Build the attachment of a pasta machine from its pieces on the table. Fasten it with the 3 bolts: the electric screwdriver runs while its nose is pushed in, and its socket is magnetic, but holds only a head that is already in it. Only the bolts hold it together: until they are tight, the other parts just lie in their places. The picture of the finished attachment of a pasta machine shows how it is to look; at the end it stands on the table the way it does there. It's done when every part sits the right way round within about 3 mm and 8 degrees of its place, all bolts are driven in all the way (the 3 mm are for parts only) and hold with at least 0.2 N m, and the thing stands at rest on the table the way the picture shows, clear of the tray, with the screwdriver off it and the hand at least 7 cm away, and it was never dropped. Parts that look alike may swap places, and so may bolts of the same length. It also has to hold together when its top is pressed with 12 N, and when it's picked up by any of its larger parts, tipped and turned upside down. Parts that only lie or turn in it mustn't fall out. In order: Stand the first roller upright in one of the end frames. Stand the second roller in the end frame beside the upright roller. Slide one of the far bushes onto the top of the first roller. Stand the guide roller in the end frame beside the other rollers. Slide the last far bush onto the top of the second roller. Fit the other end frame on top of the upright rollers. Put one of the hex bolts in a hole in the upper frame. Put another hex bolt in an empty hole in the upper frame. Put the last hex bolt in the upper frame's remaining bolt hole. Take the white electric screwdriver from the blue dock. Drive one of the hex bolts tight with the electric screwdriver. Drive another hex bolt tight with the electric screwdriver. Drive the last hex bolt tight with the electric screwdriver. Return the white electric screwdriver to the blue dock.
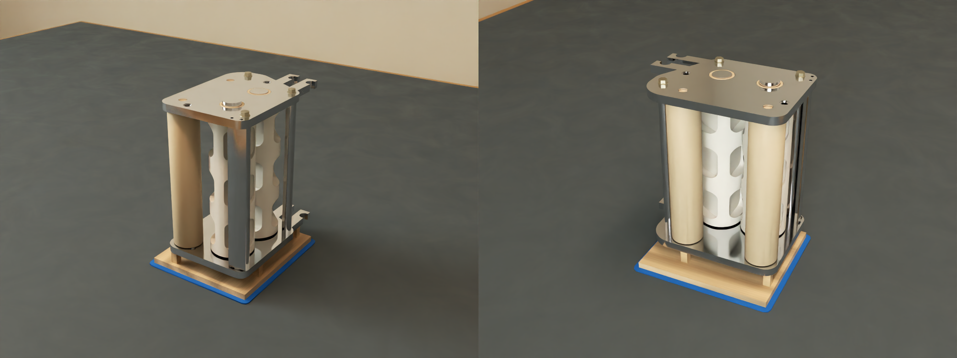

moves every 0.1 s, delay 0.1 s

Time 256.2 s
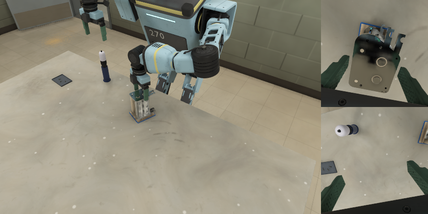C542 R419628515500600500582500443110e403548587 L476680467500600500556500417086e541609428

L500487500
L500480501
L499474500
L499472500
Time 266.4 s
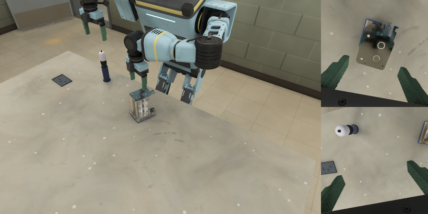C542 R419628515500600500582500443110e403548587 L473662465500600502564501423086e542600428

L485496488502483500500
L483498487502483500500
L483501487502483500500
L483503486502483500500
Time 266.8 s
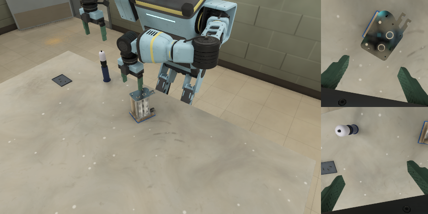C542 R419628515500600500582500443110e403548587 L466661459500600505581503442086e539600429

L483506486502483500500
L483509486502483499500
L483514487502483499500
L483518486502483499500
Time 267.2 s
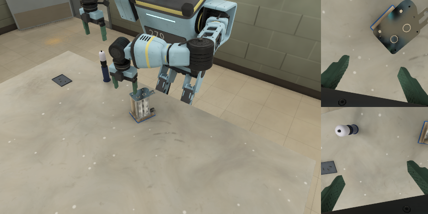C542 R419628515500600500582500443110e403548587 L459664453499600508593503465086e535603430

L484523485502483499500
L485528486502483499500
L485532487502483499500
L485536488502484499500
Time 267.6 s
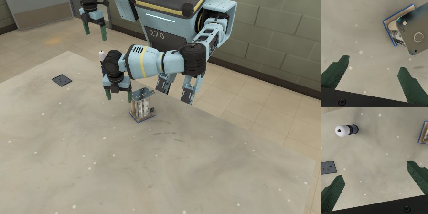C542 R419628515500600500582500443110e403548587 L452675447499599511599502490086e530609432

L486538491502486499500
L489536493501488499500
L493530494501491500500
L496522496500494500500
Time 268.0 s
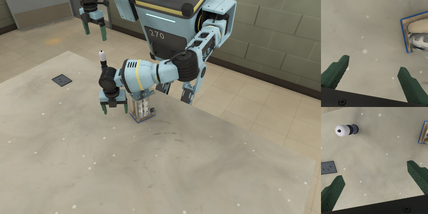C542 R419628515500600500582500443110e403548587 L447692443498599514599500511086e523620436

L498513497500497500500
L499506499
hold
hold
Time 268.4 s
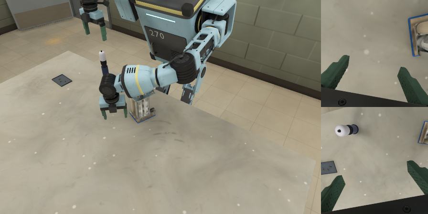C542 R419628515500600500582500443110e403548587 L446695442498599514599500514086e522622437

hold
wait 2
B500498498
B501494494
B502490490
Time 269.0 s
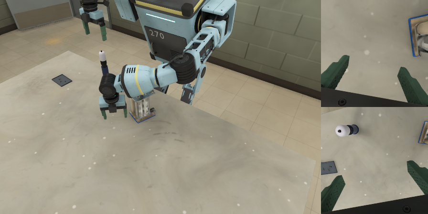C542 R419628516500600500582500443110e403548587 L445695442498599514599500514086e522622437

B503486486
B503481482
B503477478
B504474474
